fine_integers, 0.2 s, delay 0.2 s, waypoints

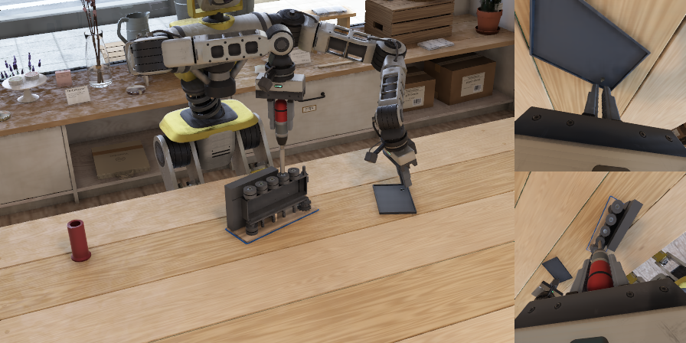R 441 -16 1029, 0 0 -100, -63 -77 0, 31. L 481 338 791, 4 29 -96, -98 17 1, 8. Base. Camera 1830 -756 1752, -79 38 -47, 45 89 -4
44069,-1591,102888,-29581,10568,-56,3096,48068,33830,79127,-18676,22265,2876,805,0,0,0

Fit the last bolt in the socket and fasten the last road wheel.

44067,-1592,102959,-29550,10558,-44,2109,48087,33829,79189,-18680,22278,2813,902,10,6,2
